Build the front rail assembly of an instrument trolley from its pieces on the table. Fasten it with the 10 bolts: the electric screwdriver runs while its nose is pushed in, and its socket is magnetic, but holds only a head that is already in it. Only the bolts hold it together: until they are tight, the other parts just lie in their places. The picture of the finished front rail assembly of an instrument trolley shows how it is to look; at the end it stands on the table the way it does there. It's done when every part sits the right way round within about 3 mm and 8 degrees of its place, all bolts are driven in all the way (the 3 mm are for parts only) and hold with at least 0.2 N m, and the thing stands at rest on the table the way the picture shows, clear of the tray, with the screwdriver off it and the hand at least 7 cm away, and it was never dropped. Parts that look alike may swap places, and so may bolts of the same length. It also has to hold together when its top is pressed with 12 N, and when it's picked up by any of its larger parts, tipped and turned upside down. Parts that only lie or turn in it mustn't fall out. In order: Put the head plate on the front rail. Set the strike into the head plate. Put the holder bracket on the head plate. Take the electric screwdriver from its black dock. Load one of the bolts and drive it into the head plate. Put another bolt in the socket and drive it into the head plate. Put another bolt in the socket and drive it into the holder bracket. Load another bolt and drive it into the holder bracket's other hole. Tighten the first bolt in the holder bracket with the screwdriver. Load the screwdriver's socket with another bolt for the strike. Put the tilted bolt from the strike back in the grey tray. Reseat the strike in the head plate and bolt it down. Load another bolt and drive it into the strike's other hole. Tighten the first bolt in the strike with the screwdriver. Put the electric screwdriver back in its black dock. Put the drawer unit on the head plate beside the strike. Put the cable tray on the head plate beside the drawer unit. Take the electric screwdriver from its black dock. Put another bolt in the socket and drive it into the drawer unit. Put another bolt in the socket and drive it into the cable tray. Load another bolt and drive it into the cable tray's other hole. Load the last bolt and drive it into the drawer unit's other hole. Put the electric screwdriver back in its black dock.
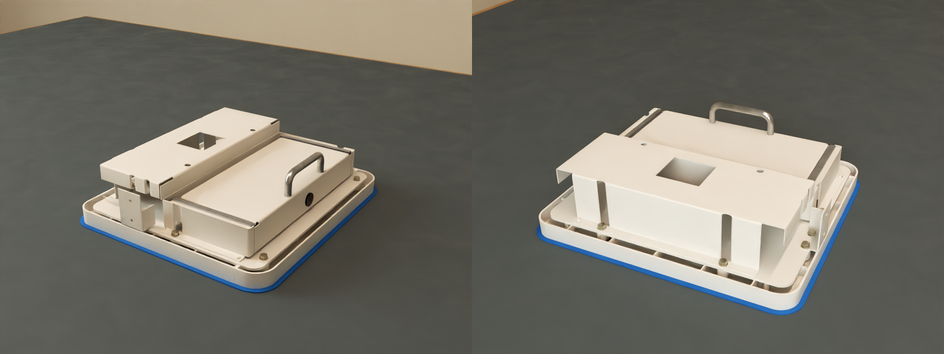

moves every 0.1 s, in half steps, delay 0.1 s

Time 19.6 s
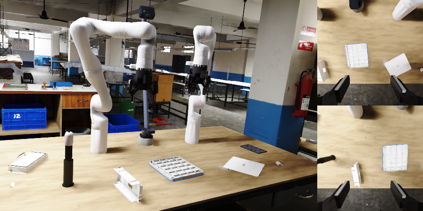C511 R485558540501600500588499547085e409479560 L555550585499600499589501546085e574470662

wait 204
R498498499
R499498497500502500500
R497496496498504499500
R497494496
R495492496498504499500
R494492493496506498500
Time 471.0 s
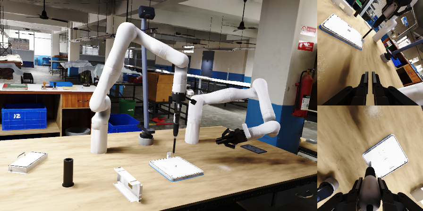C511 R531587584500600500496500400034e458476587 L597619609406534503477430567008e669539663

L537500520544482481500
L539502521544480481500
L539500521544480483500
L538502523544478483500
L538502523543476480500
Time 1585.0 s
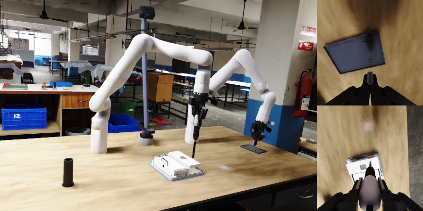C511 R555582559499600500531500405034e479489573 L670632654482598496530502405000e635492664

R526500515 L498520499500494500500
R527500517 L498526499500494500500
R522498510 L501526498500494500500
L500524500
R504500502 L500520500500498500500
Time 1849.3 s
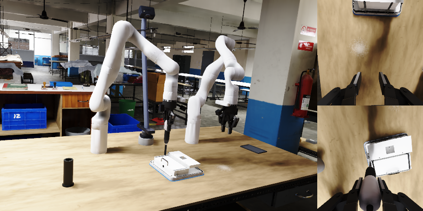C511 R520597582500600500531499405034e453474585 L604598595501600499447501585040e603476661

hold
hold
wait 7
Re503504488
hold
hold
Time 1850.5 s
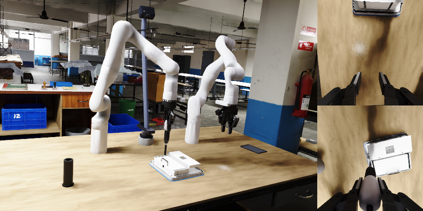C511 R519597582501600499531499405034e453474585 L604598595501600499447501585040e603476661

hold
hold
hold
hold
hold
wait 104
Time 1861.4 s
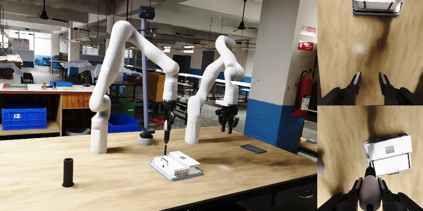C511 R520597582501600500531499405034e453474584 L604598595501600499447501585040e603476661

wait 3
R498496499
R498474499
R498454499
R500440500
R500430500
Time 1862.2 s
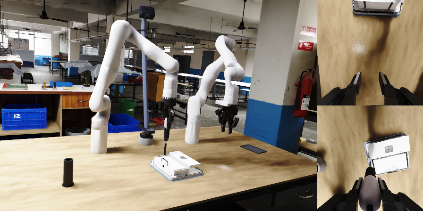C511 R519592582501600499531499405034e450473586 L604598595501600499447501585040e603476661

R500424500
R482426487
R455442463
R433462446
R423478439
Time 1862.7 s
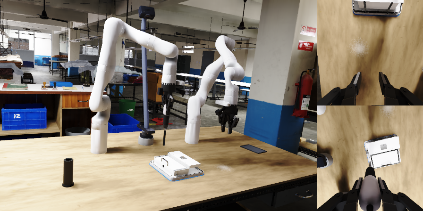C511 R515574578501600499531498405034e440471591 L604598595501600499447501585040e603476661

R421488438
R420488440
R420490440
R421490438
R419490437
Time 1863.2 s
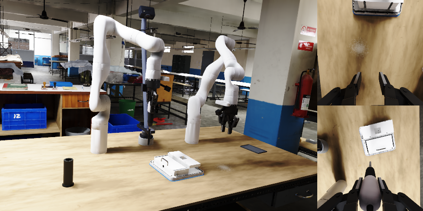C511 R494570562502600499531499405034e426469599 L604598595501600499447501585040e603476661

R417488436
R419488437
R419488437
R421490438
R421490438
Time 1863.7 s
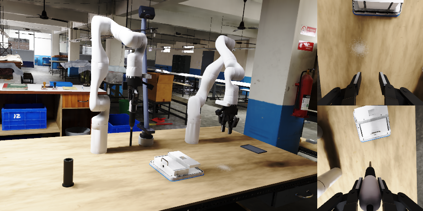C511 R472568545501600499531499405034e422469604 L604598595501600499447501585040e603476661

R421492438
R421492438
R421490438
R419488437
R420488435
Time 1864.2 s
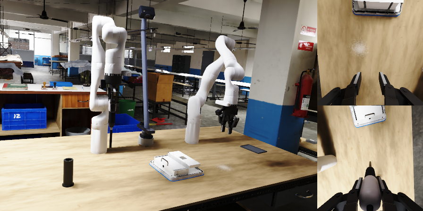C511 R450566529501600499531499405034e424469601 L604598595501600499447501585040e603475661

R421490438
R420488440
R419488437
R419490437
R421494438
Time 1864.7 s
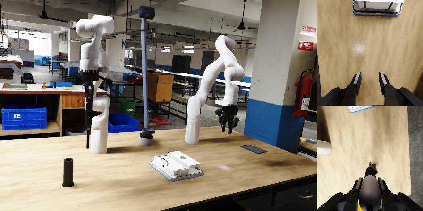C511 R431563514501600499531499405034e426470590 L604598595501600499447501585040e603475661

R438518448
R460556468
R481578484
R494574495
R502566501
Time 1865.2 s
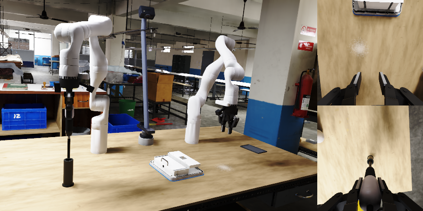C511 R414572501501600500531499405034e425472576 L604598595501600499447501585040e603475661

R502566501
R502562501
R502558501
R502540501
R500516500
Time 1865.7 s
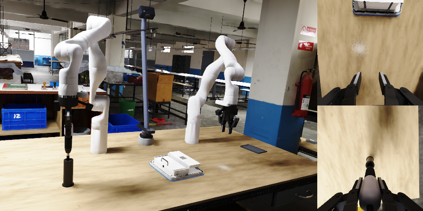C511 R414590501501600499531499405034e425474570 L604598595501600499447501585040e603476661

hold
hold
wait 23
R500502500
R501508503
R501510503
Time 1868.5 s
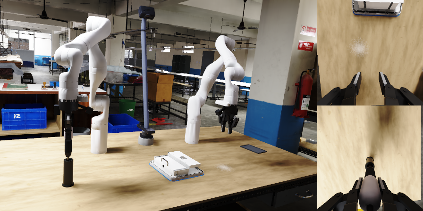C511 R414593501501600499531499405034e425474569 L604598595501600499447501585040e603476661

R502510501
R502510501
R501510503
R500508500
R500508500
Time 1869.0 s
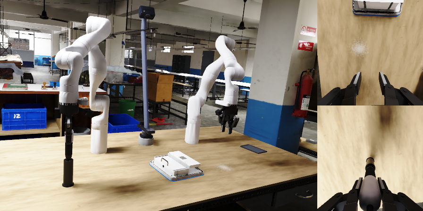C511 R414596501501600499531499405034e425475568 L604598595501600499447501585040e603476661

R500510500
R500506500
R500504500
R500502500
R499504502
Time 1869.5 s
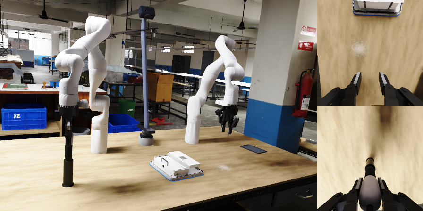C511 R414598501501600499531499405034e425475566 L604598595501600499447501585040e603476661

R499504502
R500504500
R500504500
R500506500
R500498500
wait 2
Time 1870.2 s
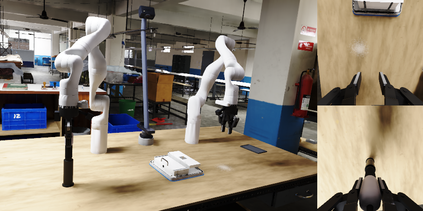C511 R414599501501600499531499405034e425475566 L604598595501600499447501585040e603476661

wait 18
R500498500500500500530
R500500500
hold
hold
hold
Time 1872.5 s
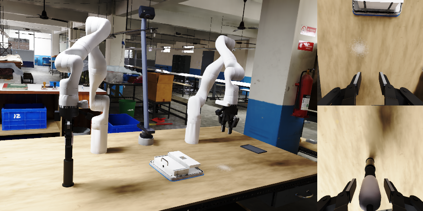C511 R414599501501600499531498405065e425475566 L604598595501600499447501585040e603476661

hold
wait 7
R500498500
R500478500
R500452500
R500434500
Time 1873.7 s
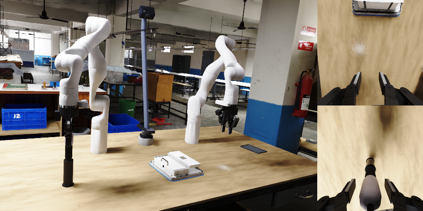C511 R414597501501600499531499405064e425475567 L604598595501600499447501585040e603476661

R500430500
R498432499
R498438499
R500460500
R501484498
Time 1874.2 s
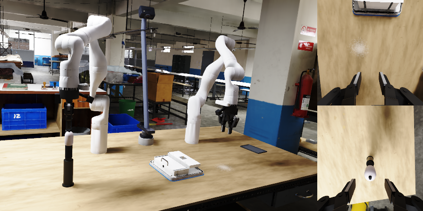C511 R414580501501600498531498405064e425473575 L604598595501600499447501585040e603476661

R500500500
hold
hold
hold
hold
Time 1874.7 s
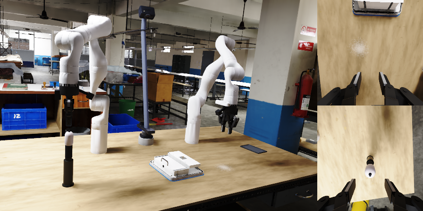C511 R414577501501600499531499405064e425472575 L604598595501600499447501585040e603476661

hold
hold
hold
hold
hold
